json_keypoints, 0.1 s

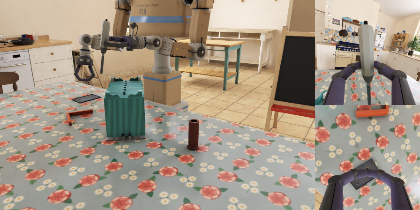R 418 -244 126, 19 4 -98, 79 -60 13, 0, tips 0 -7 130, 0 6 130. L 543 127 382, 95 -31 8, -32 -92 23, 23, tips 0 20 145, 0 -19 146. Base. Camera 1268 1015 494, -72 -61 -33, -64 77 -1
{"right": {"points": [395.9, -247.8, 243.5, 410.4, -237.5, 124.4, 426.2, -249.5, 127.0], "thumb": [0.0, -7.4, 129.5], "index": [0.0, 5.7, 130.2]}, "left": {"points": [429.4, 164.1, 372.2, 536.1, 106.9, 386.9, 550.0, 146.7, 377.1], "thumb": [0.0, 20.5, 145.1], "index": [0.0, -19.4, 146.1]}, "base": [0.0, 0.0, 0.000]}

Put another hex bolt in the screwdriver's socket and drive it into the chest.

{"right": {"points": [385.2, -216.9, 278.6, 410.6, -203.6, 161.6, 426.5, -215.9, 165.5], "thumb": [0.0, -3.5, 127.4], "index": [0.0, -2.1, 125.2]}, "left": {"points": [433.2, 166.8, 360.8, 537.0, 109.3, 383.7, 548.5, 132.9, 372.7], "thumb": [0.0, -5.7, 132.8], "index": [0.0, 18.8, 124.5]}}
